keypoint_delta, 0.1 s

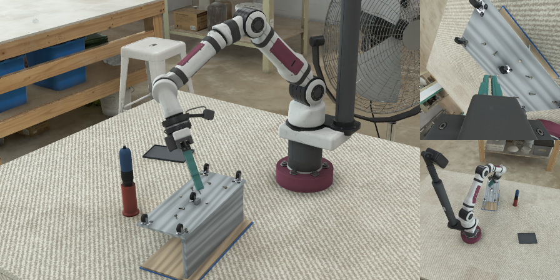R -50 708 1322, 31 87 -38, -12 44 89, 6. Camera 887, -1 41 91, 100 3 0

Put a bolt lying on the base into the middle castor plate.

R515490502481518526470511516
